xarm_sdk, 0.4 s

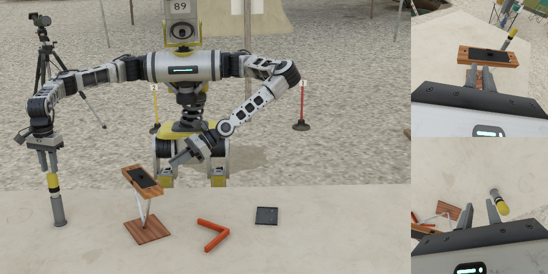R 557 -407 272, 0 0 -100, -33 -94 0, 30. L 500 -8 255, 34 -83 -44, -92 -38 0, 13. Base. Camera 1914 204 922, -92 -7 -38, -5 100 -4
right.set_servo_cartesian([557.1, -407.1, 271.6, 179.9, -0.1, -19.2])
right.set_gripper_position(231)
left.set_servo_cartesian([499.7, -7.7, 255.4, -179.6, -63.9, -68.0])
left.set_gripper_position(98)
base.move(0.0, 0.0, 0.0)

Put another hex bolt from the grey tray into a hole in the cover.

right.set_servo_cartesian([557.3, -407.0, 271.8, 179.9, -0.1, -19.2])
left.set_servo_cartesian([524.4, 52.4, 246.3, -179.8, -54.2, -53.0])
left.set_gripper_position(115)
